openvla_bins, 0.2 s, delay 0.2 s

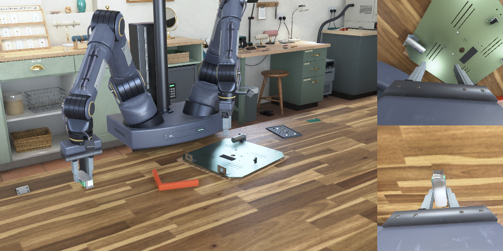R -319 153 1262, -5 91 40, -82 19 -54, 31. L 150 13 1627, 3 94 34, -21 34 -92, 72. Base. Camera 614, -2 -95 -31

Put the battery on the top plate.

154 119 142 127 127 127 49 152 120 148 130 101 118 166 128 128 128
